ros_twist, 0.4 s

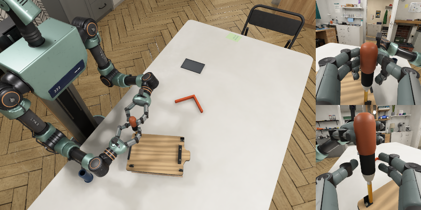R 496 -14 206, 13 99 3, 99 -13 -2, 39, tips 0 -29 144, 12 27 146, -12 27 146. L 495 -2 258, 21 -98 -5, -98 -21 0, 27, tips 0 23 145, 12 -22 146, -12 -22 147. Base. Camera 869 -334 1088, -32 46 -83, 86 51 -5

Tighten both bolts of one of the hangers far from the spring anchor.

right_twist: {linear: {x: -0.001, y: 0.000, z: 0.009}, angular: {x: 0.00, y: 0.00, z: 0.00}}
right_gripper: {position: 0.043}
right_thumb: {thumb_x: 0.000, thumb_y: 0.003, thumb_z: 0.000}
right_index: {index_x: 0.000, index_y: 0.004, index_z: 0.000}
right_middle: {middle_x: 0.000, middle_y: 0.003, middle_z: 0.000}
left_twist: {linear: {x: 0.000, y: 0.000, z: 0.007}, angular: {x: 0.00, y: 0.00, z: 0.00}}
left_gripper: {position: 0.012}
left_thumb: {thumb_x: 0.000, thumb_y: 0.000, thumb_z: 0.000}
left_index: {index_x: 0.000, index_y: 0.000, index_z: 0.000}
left_middle: {middle_x: 0.000, middle_y: 0.000, middle_z: 0.000}
cmd_vel: {linear: {x: 0.000, y: 0.000}, angular: {z: 0.000}}
